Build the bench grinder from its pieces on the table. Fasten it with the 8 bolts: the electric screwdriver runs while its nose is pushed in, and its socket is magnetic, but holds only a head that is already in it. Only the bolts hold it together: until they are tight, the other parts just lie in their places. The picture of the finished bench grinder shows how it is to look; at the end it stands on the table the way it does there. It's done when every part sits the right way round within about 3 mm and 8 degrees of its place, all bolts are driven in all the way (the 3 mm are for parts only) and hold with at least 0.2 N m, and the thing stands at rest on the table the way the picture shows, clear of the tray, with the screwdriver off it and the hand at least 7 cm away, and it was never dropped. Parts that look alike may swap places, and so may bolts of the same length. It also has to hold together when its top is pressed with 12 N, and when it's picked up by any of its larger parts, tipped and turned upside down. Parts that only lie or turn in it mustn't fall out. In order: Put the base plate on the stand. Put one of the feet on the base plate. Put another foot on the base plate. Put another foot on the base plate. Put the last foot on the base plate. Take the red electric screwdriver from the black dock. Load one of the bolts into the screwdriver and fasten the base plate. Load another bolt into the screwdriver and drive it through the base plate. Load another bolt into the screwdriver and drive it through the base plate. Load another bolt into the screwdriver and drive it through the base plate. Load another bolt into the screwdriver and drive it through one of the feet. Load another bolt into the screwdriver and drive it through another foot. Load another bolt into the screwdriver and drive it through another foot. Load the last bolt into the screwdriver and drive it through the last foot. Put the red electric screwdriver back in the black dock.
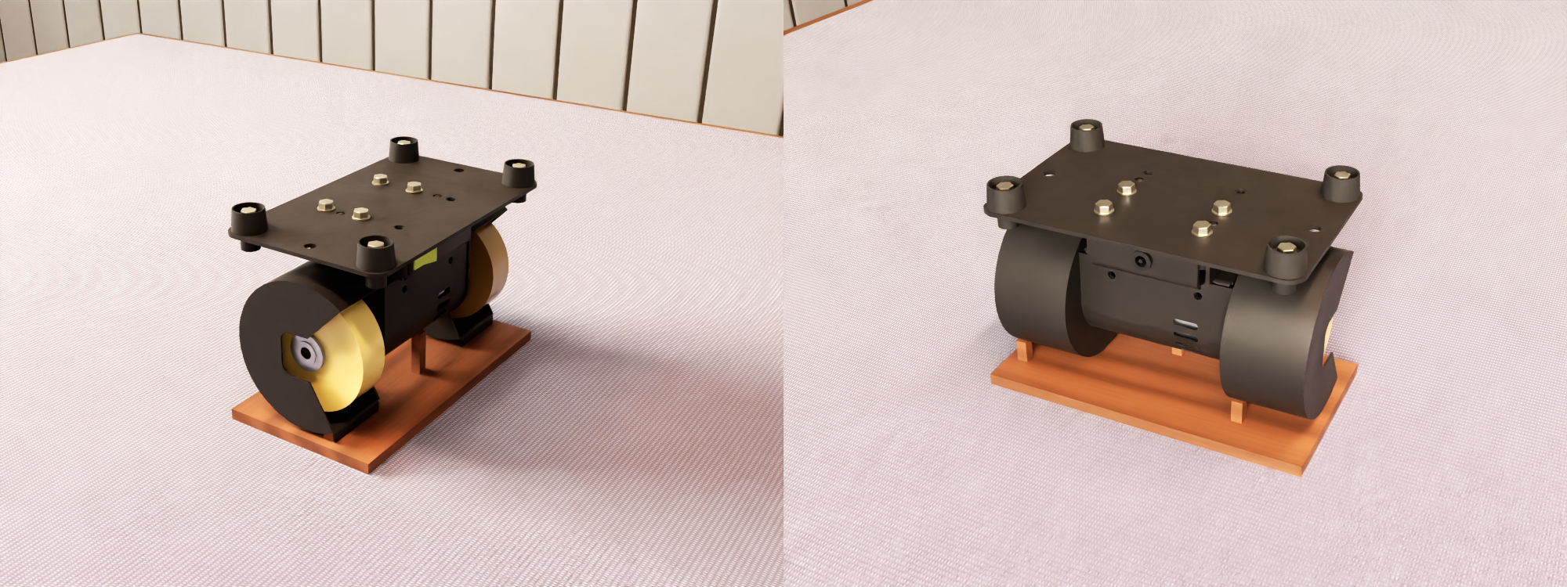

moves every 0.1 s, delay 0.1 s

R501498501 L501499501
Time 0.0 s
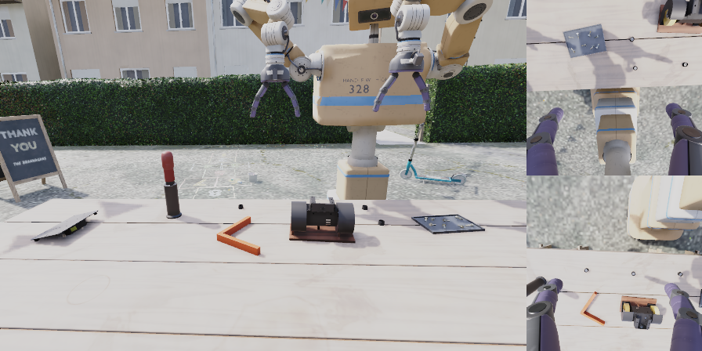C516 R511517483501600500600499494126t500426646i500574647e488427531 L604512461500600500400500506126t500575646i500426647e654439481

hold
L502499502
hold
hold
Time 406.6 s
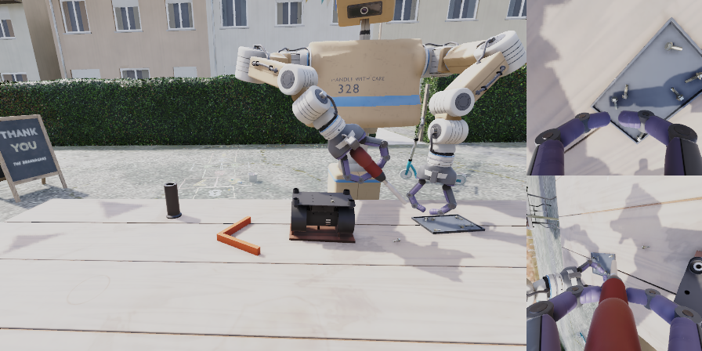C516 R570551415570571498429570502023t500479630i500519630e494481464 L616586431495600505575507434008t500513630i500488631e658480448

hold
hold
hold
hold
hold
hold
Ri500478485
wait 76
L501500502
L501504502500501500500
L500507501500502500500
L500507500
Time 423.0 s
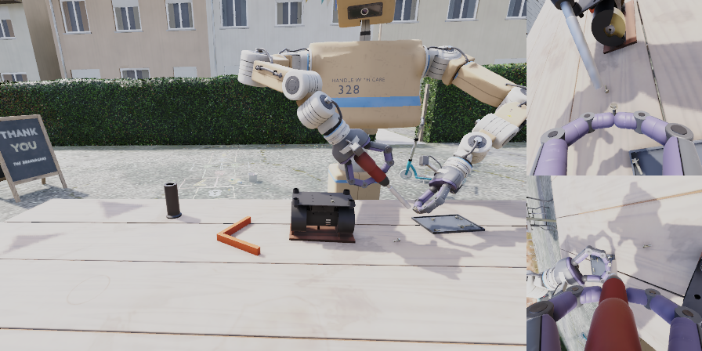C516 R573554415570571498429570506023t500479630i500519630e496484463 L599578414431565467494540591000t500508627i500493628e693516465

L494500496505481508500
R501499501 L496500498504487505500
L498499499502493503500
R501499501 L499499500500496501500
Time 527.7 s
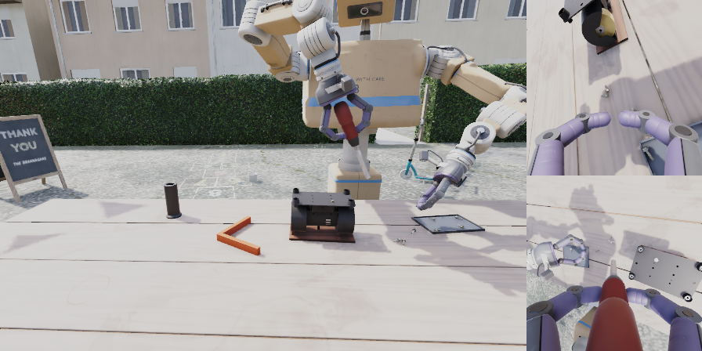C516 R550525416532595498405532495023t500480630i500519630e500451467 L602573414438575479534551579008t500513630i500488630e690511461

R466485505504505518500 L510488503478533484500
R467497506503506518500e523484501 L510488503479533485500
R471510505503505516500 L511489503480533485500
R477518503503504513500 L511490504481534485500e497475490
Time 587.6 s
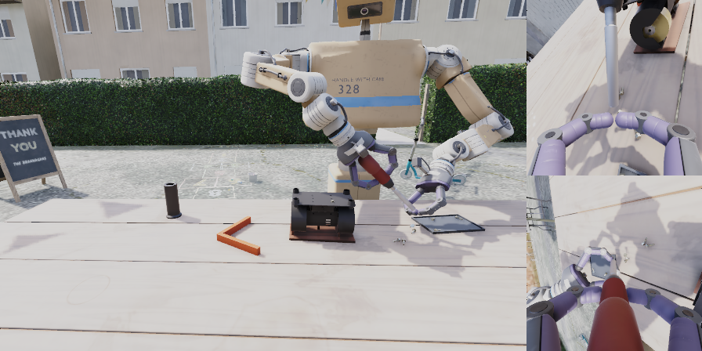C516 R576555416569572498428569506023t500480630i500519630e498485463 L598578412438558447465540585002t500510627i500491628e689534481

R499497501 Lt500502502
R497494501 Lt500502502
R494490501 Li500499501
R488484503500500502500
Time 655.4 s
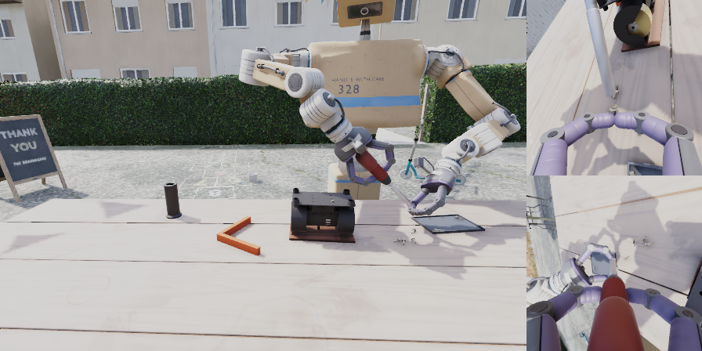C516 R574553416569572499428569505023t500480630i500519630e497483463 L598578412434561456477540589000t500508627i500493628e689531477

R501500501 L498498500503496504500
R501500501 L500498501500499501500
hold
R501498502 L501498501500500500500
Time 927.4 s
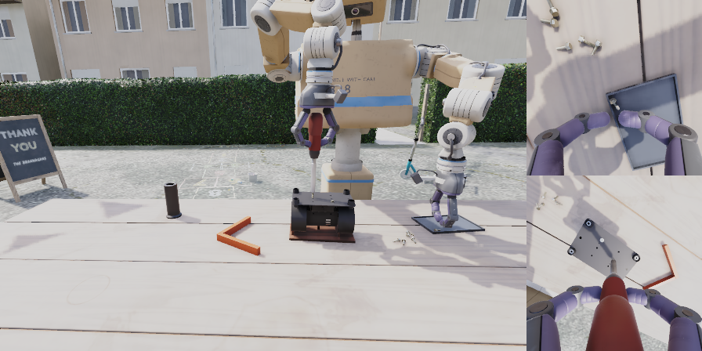C516 R531534419496600501410497457023t500480630i500519630e508447465 L616586415500600500517500598009t500513630i500488630e650497451

hold
R500501502t500514492
hold
hold
hold
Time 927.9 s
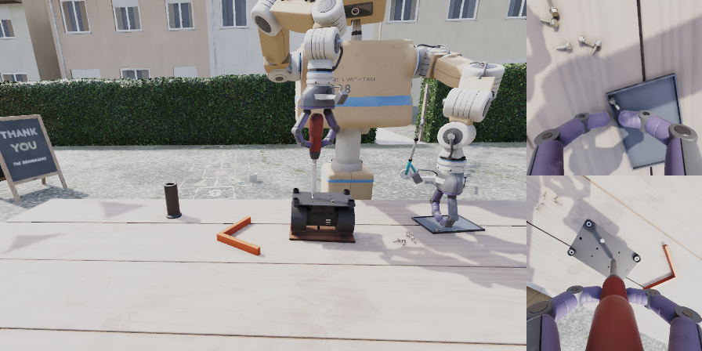C516 R532535418496600501410497457023t500480630i500519630e508448464 L616586415500600500517500598009t500513630i500488630e650497451

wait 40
R500498502
R500496503
R500496502
Rt500514491
hold
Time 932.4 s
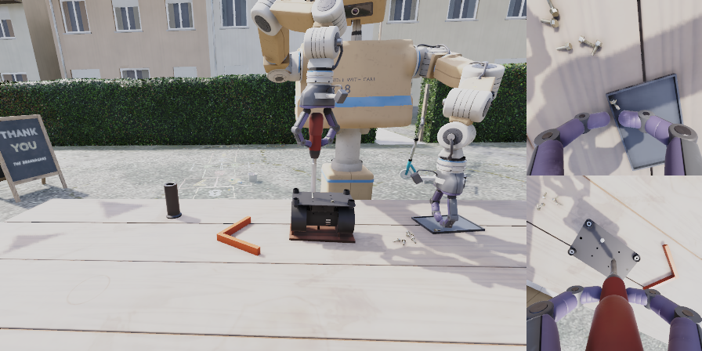C516 R531534418496600501410497457023t500480630i500519630e508447465 L616586415500600500517500598009t500513630i500488630e650497451

R499499502
hold
R500500502
R500500502
R500500501
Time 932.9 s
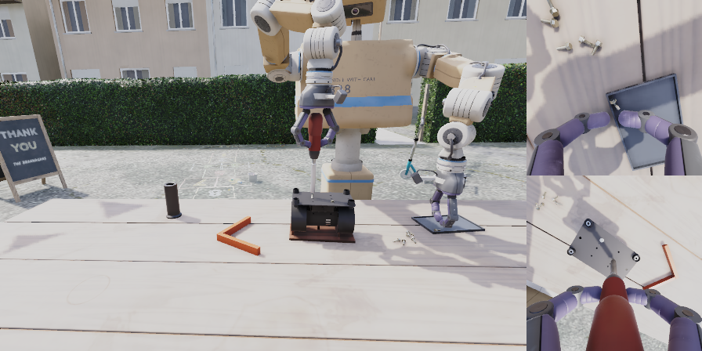C516 R531535418496600501410497457023t500480630i500519630e508448465 L616586415500600500517500598009t500513630i500488630e650497451

hold
R500500502t500514492
hold
hold
hold
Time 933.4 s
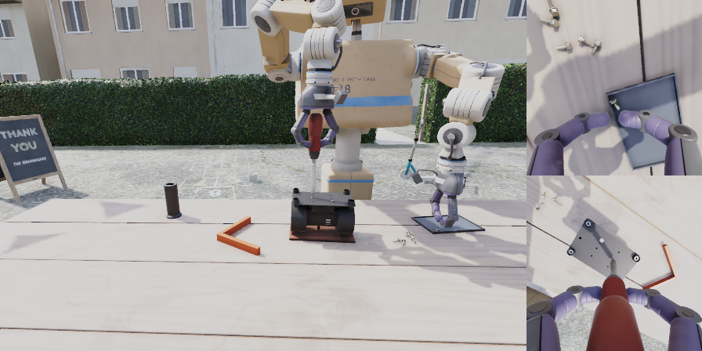C516 R531535418496600501410497457023t500480630i500519630e508448464 L616586415500600500517500598009t500513630i500488630e650497451

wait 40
R500499502
R500497502
R500496501
hold
R501498502
R501499502
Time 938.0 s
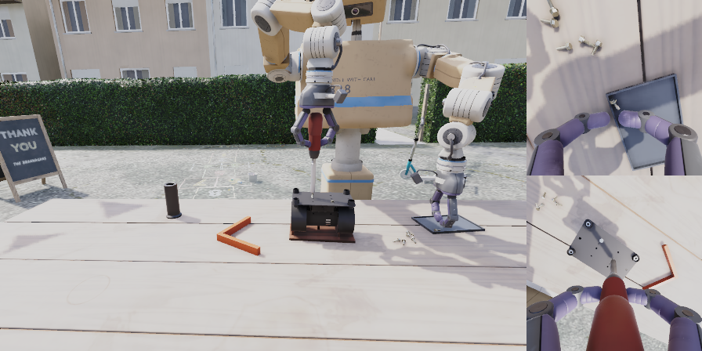C516 R531534418496600501410497457023t500480630i500519630e508447465 L616586415500600500517500598009t500513630i500488630e650497451

hold
R500500501
R501500501
R501500501
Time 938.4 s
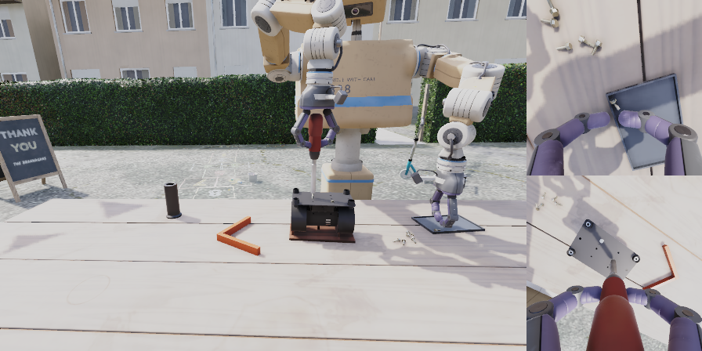C516 R531535418496600501410497457023t500480630i500519630e508448464 L616586415500600500517500598009t500513630i500488630e650497451

hold
hold
R500498502
hold
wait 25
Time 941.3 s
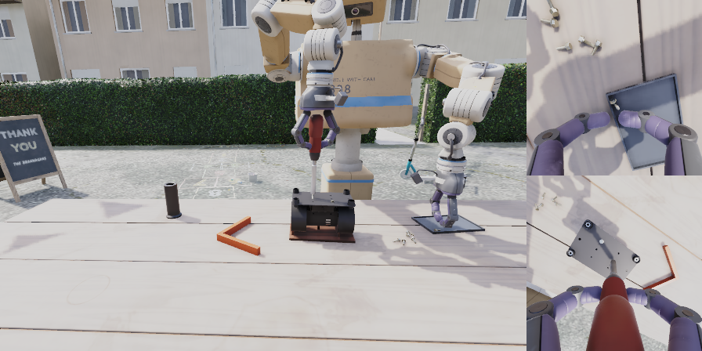C516 R531535418496600501410497457023t500480630i500519630e509448464 L616586415500600500517500598009t500513630i500488630e650497451

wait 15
R500500502
R500503502
R500504502
R500502502
R500501502
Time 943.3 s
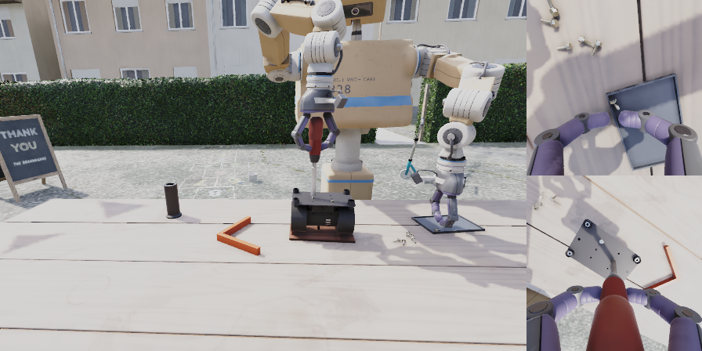C516 R531537418496600501410497457023t500480630i500519630e508449464 L616586415500600500517500598009t500513630i500488630e650497451

hold
R500502502
hold
hold
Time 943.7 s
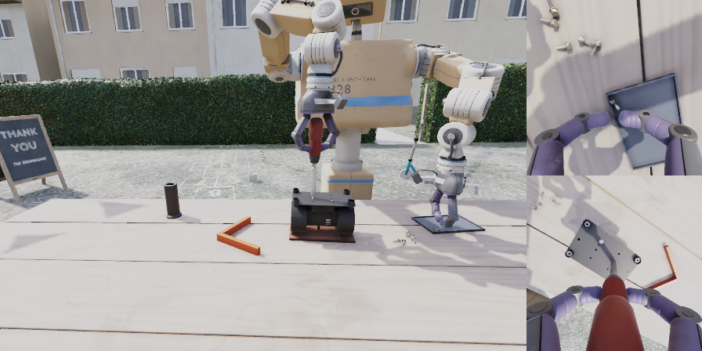C516 R531537418496600501410497457023t500480629i500519630e508449464 L616586415500600500517500598009t500513630i500488630e650497451

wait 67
Ri500478487
hold
hold
hold
hold
hold
hold
hold
hold
hold
hold
hold
L500499502t500501500i500499500
L500502503
L500505504500499499500t500502500i500498500
R499502501 L500506504500498499500t500502500i500498500
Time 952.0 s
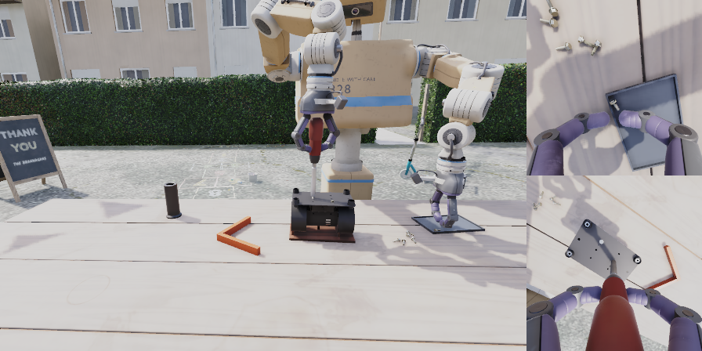C516 R531537418496600501410497457023t500480629i500519630e508449464 L616587415500600500517500599010t500514630i500487630e649497451

R499503501 L499506503
R500503502 L500505503499499500500
L500505503
R500503503t500514493i500479488 L501504502
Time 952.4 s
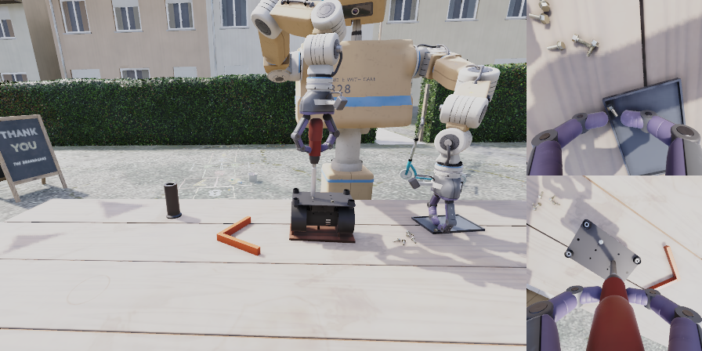C516 R531538418496600501410497457023t500479629i500519630e508450464 L616590416500600500515500599014t500516630i500485630e648499452

R500505502 L500502501
R500506502 L498499503
R500506502 L496498506
R500507503 L496499507
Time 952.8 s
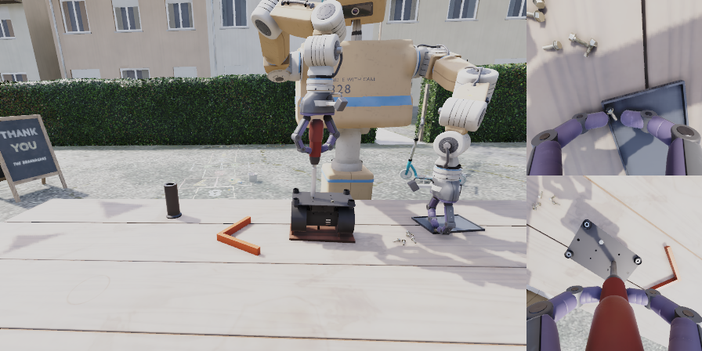C516 R532539418496600501410497457023t500480629i500519629e508450463 L615591417500600500515500599014t500516630i500485630e648500452

R499508502 L497499508
R499509502 L497499507
R499509502 L498500506
R499509502 L498500507
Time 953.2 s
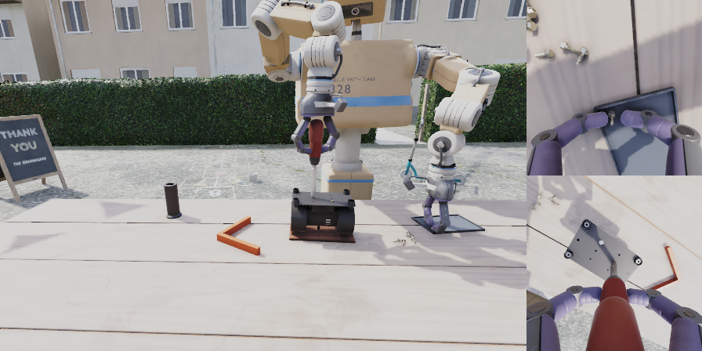C516 R532539418496600500410496457023t500480628i500520628e508451463 L614591419500600499515501599014t500516630i500485630e649501453

L499499507
Rt500513495i500478491 L500498507
R500509502 L501497506
L500493504
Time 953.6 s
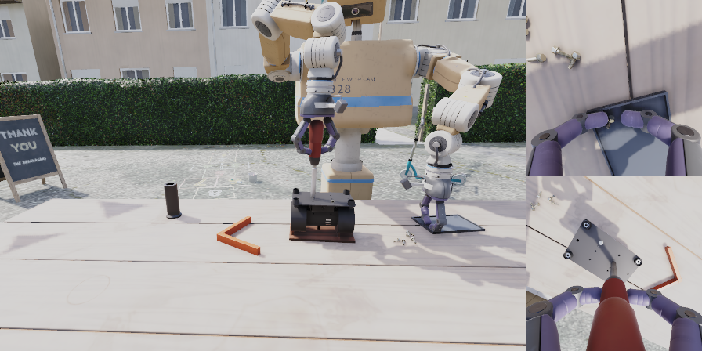C516 R532540418496600500410496457023t500480628i500520628e508451463 L613591422500600499515500599014t500516630i500485630e651501453

R499509503 L500489501500502500500t500498500i500501500
L502489498500509500500t500499500
L504492496501515500500
L504493496501518500500t500497499i500503499
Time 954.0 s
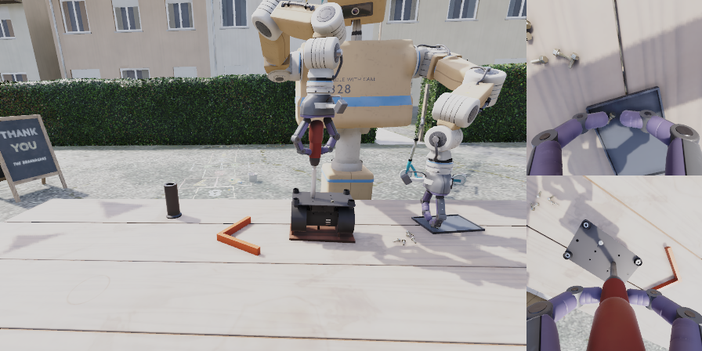C516 R532540418496600500410496457023t500480628i500520628e508451463 L614588421500600500524500597012t500514630i500486630e652499452

L504493496500518500500t500495498i500506497
L505493496500518500500t500493496i500510495e501490497
L504493497500517500500t500493497i500510495
R500508503 L502495498500510500500t500503502i500497503
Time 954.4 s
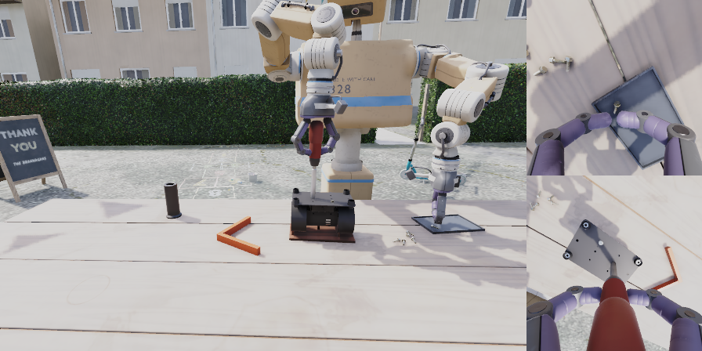C516 R532540418496600500410496457023t500480628i500520628e508451463 L616586419500600500549500587000t500509627i500493627e653495450

R500509503
hold
L500499502
hold
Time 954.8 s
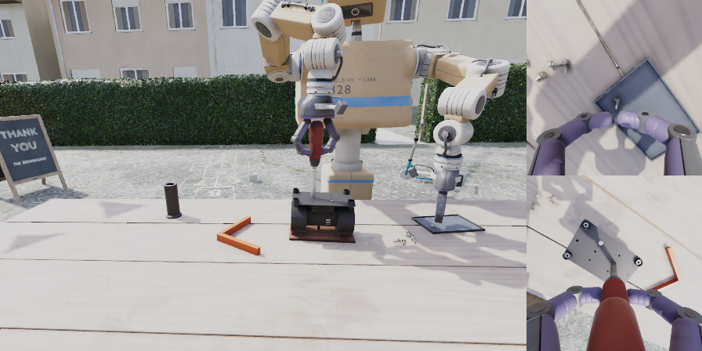C516 R532540418496600500410496457023t500480628i500520628e508451463 L616585419500600500554500584007t500513630i500489630e653495450

Li500499500
hold
hold
hold
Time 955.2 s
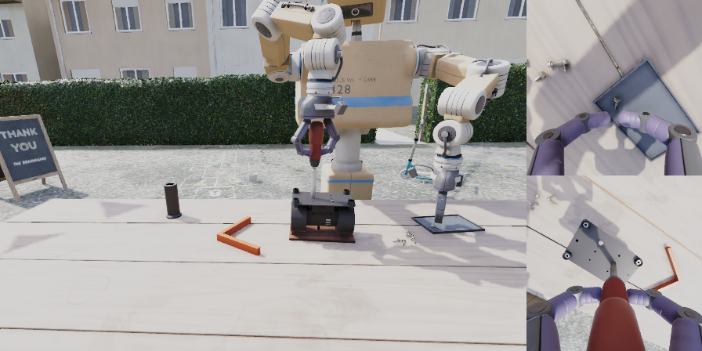C516 R532540418496600500410496457024t500480628i500520628e508451463 L616585419500600500554500584008t500513630i500488631e653495450

Ri500477489
hold
hold
R499507503
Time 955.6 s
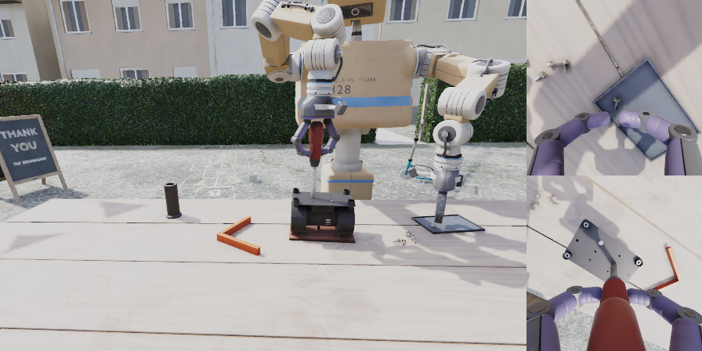C516 R532540418496600500410496457024t500480628i500520628e508451463 L616585419500600500554500584009t500513630i500488631e653495450

hold
hold
hold
hold
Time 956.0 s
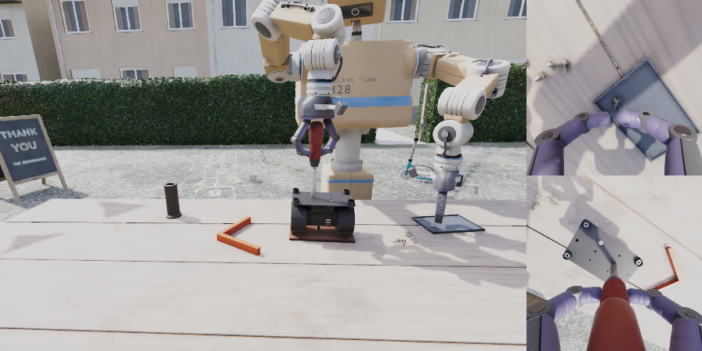C516 R532540418496600500410496457024t500480628i500520628e508451463 L616585419500600500554500584009t500513630i500488631e653495450

hold
hold
hold
hold
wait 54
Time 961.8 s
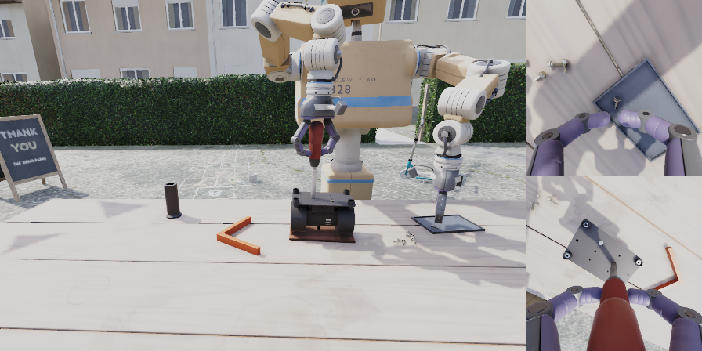C516 R532540418496600500410496457024t500480628i500520628e508451463 L616585419500600500554500584009t500513630i500488631e653495450

hold
R499506503 L501501502499501500500
R499503503 L501505504497505502500
R499497503 L502507504496508503500
R500488503 L503508503496508503500
R500480503 L503508502497506502500
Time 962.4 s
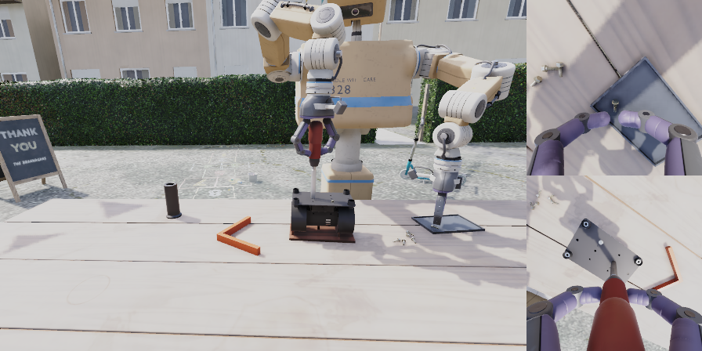C516 R531539418496600501410497457024t500480629i500520629e508450464 L617588419497600496561505579009t500513630i500488631e659497451

R500473501t500514492 L502507503
R500474500 L501506503
R501483501 L500506502
R501490501 L500506500
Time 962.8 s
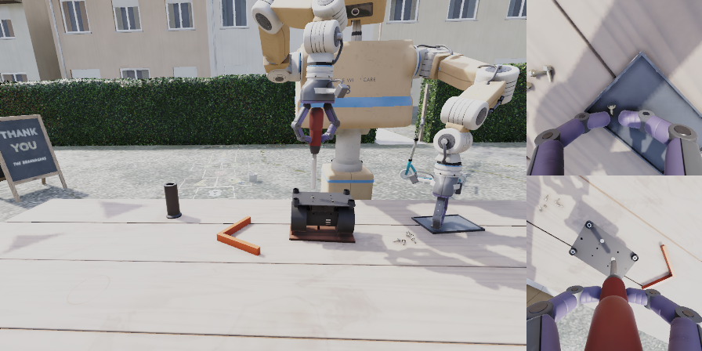C516 R531530418496600501410497457023t500479630i500519630e510445466 L617592420496600495564507577009t500513630i500488631e660499452

L500506500
L500507501500501500500
L500509502t500502503
L500510502t500503503
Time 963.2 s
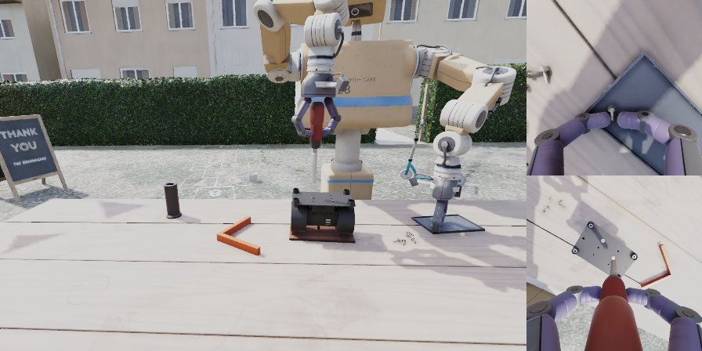C516 R532528418496600501410497457023t500479630i500519630e510445466 L617593420496600495564507576006t500511627i500488629e659500452

R500498501 L500510502t500501502i500502500
Lt500498501i500506498
Lt500495500i500510496
Lt500492498i500515492
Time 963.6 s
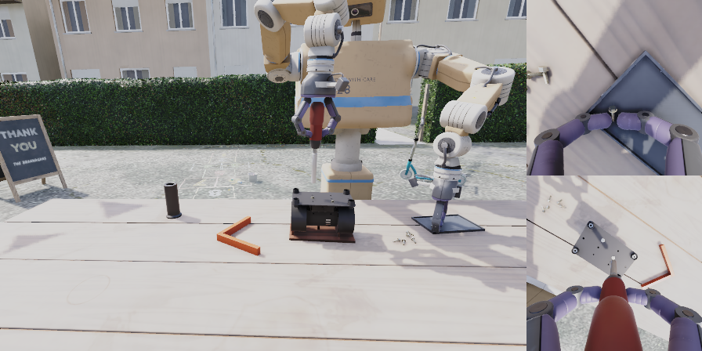C516 R531528418496600501410497457023t500479630i500519630e510445466 L617593419495600494564507576002t500510625i500491627e659500452

Lt500492498i500516492
Lt500492497i500516492
Lt500492497
Lt500491497
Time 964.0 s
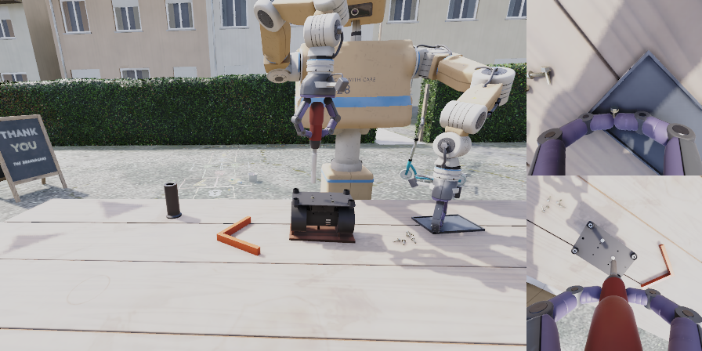C516 R531528418496600501410497457023t500479630i500519630e510445466 L617593419495600494564508576000t500508625i500492626e659500452

hold
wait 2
L502506504i500517491
L502504504
L502501504
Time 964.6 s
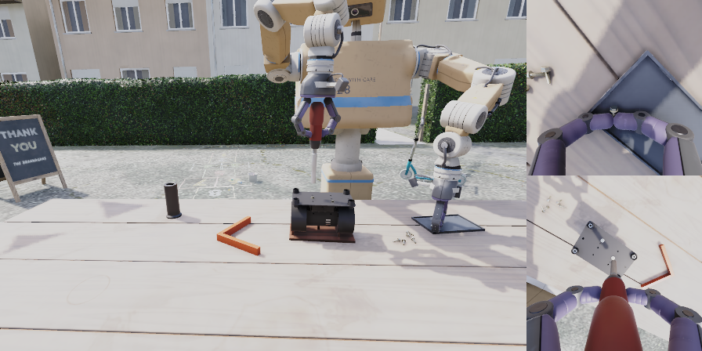C516 R531529418496600501410497457023t500479630i500519630e510445466 L617593419495600494564508576000t500507626i500492627e659500452

L502498504
L503495503t500492495
L502492502t500491494i500517489
L501486501
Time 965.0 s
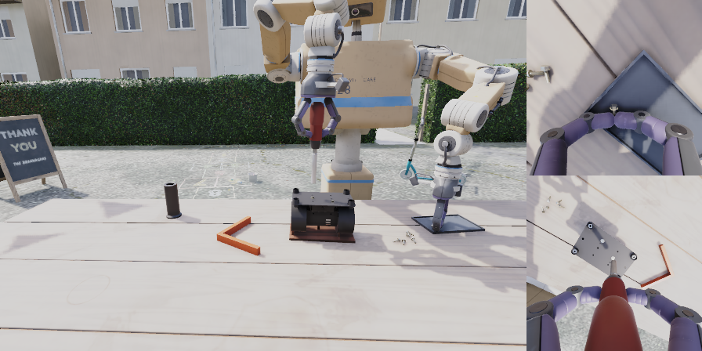C516 R532528418496600501410497457023t500479630i500519630e510445466 L618591420496600495564507576000t500508628i500493628e660499451

L500480500
L500485501
hold
hold
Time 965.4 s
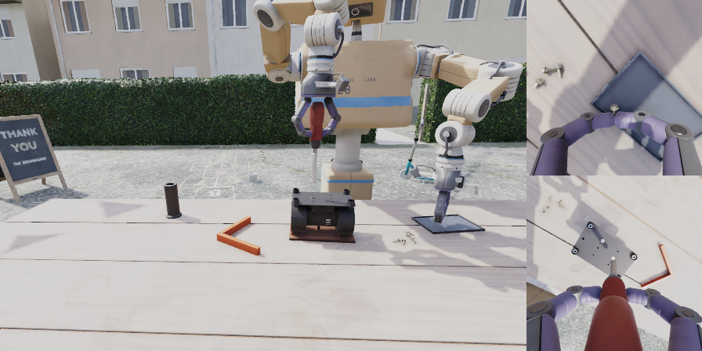C516 R532528418496600501410497457023t500479630i500519630e510444466 L617586419496600495564507576000t500508627i500493628e661496451

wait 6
Rt500515491
Ri500479488
hold
hold
L501498501
hold
hold
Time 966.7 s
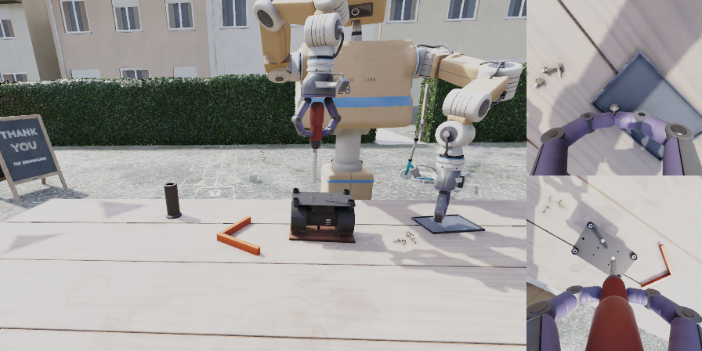C516 R532528418496600501410497457023t500479630i500519630e510444466 L618586419496600495564507576000t500508627i500493628e661496451

hold
hold
hold
hold
hold
hold
hold
hold
hold
hold
hold
hold
hold
hold
hold
hold
hold
hold
hold
hold
hold
hold
hold
hold
hold
hold
hold
hold
hold
hold
hold
hold
hold
hold
Li500515489
hold
hold
hold
hold
hold
Lt500490493
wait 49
L500498502
R502496504500501498500 L499496502500499501500
R505494506501502497500 L499494502500499502500
R509492509502504494500 L497490503500497504500
R514490512502506490500 L495487504501494507500
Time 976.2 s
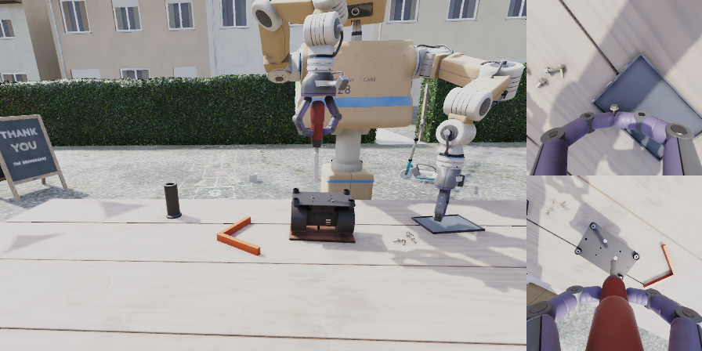C516 R533527419499600502409500459023t500479630i500519630e508444466 L617585419494600495563508577000t500508627i500493628e664496451

R518492515502507487500 L491486507502491511500
R519496517503509486500 L488486509503488515500e523502505
R520502517504509485500 L486489509503487517500
R521509517504509484500 L483493510503487517500
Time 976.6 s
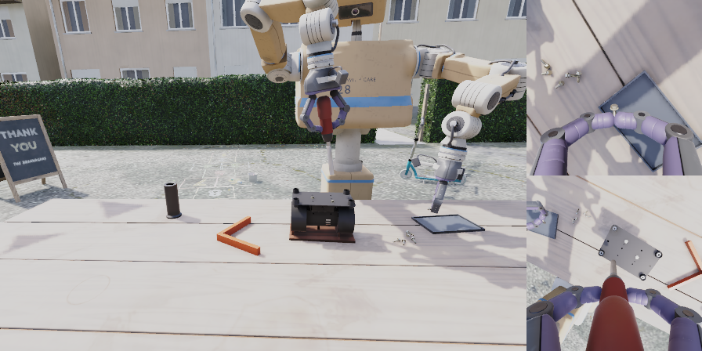C516 R542525425519598504406519470023t500479630i500519630e496447468 L612579422477597496548515586000t500508627i500493628e674497453

R521515517504510484500 L482495512503487518500
R520518515503510484500 L481496512503487518500
R518522514503509484500 L482498512503486518500
R516525513503509484500 L482500512503487517500i500515490
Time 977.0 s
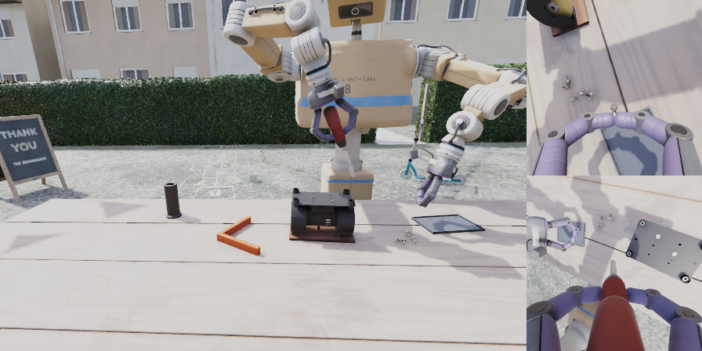C516 R552533431542591504411542485023t500480630i500519630e483460468 L604577427453588493525521595000t500508627i500493628e683505459

R517526512503509484500 L482501511503487517500
R517527511503509484500 L481501511503487518500t500490492
R517526508503508486500 L483500510502488516500
R517523505502507489500 L487499509501490513500
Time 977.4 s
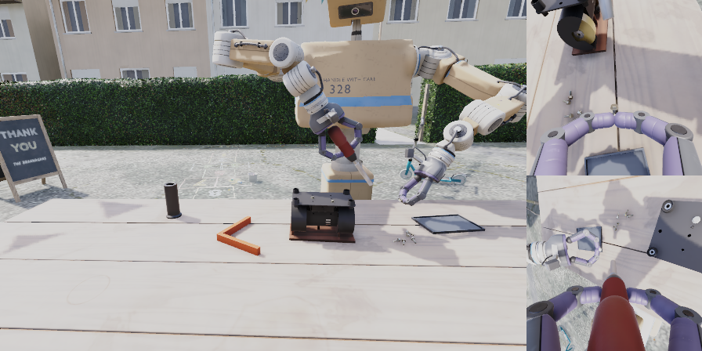C516 R560545435562579501421562499023t500480629i500519630e475477471 L595578431435575486501518598000t500508627i500493628e689515467

R516520503501505493500 L491500507501493510500
R513515502501502496500 L495500504501496506500
R510511501500501498500 L498500503500498503500
R507506501
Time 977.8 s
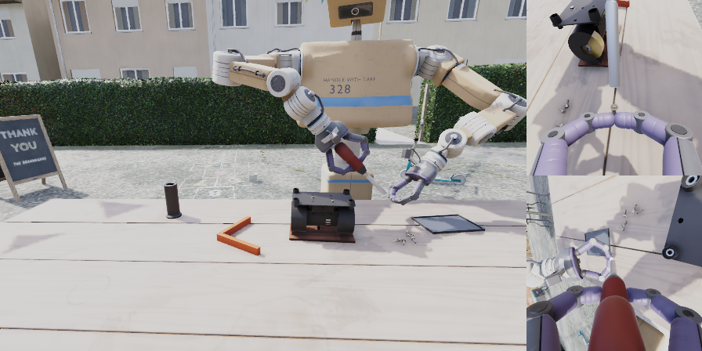C516 R567553436569572499428569505023t500480629i500519630e477485470 L591578433428567481489516598000t500508627i500493628e690519472

R503501501 L500498501
R501499501
L500498501
hold
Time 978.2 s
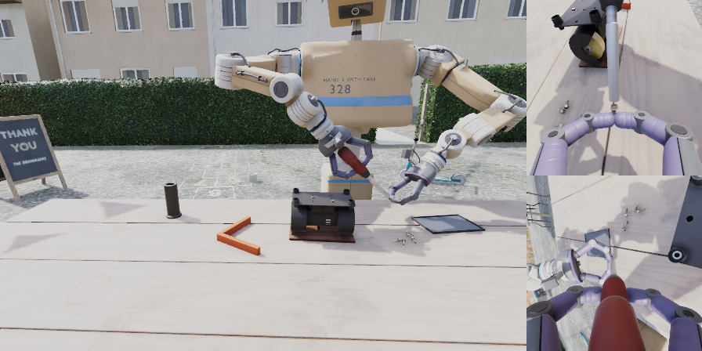C516 R568554436569572498428569505023t500480629i500519630e477485470 L592578433428566481489516598000t500508627i500493628e690519472

hold
hold
hold
hold
Rt500514492
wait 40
Ri500478487
hold
hold
hold
hold
hold
hold
hold
R501498501
R502498502
R503498502
hold
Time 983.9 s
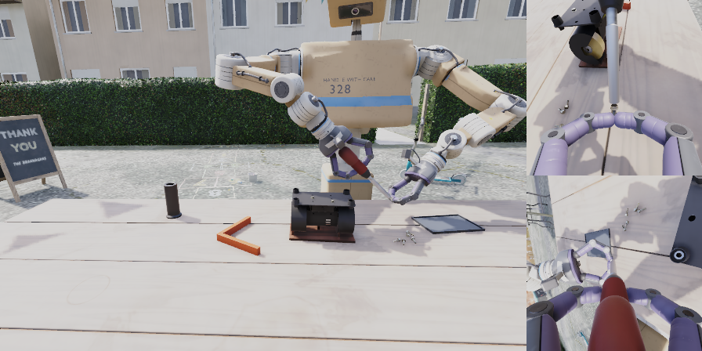C516 R569554436569572498428569505023t500480629i500519630e478485470 L592578433428566481489516598000t500508627i500493628e690519472

R502498501
R501499501499499500500
R501499501496496500500
R501498501495495500500
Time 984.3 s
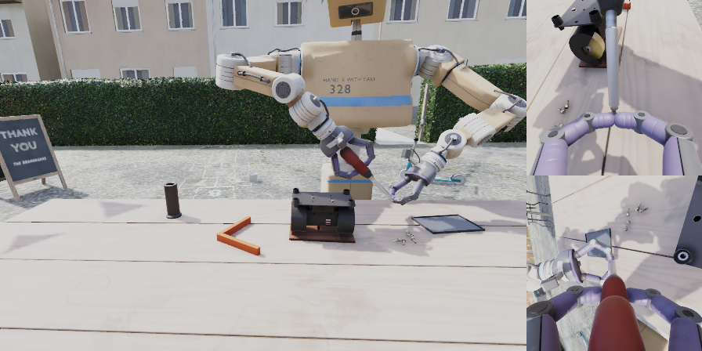C516 R569555436569572498428569501023t500480629i500519630e478485469 L592578433428566481489516598000t500508627i500493628e690519472

R500498501500500500500
R500499502506506500500
R500499501508508500500
R500499501506506500500
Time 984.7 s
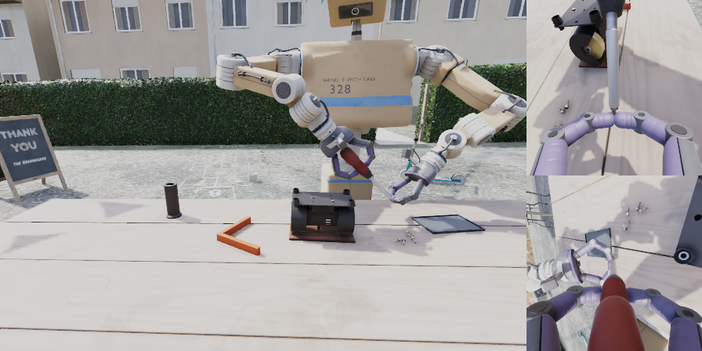C516 R570555436569572498428569509023t500480630i500519630e478486469 L592578433428566481489516598000t500508627i500493628e690519472

R501498501502502500500
R500497501498498500500
R499497501496496500500
R499497501496496500500
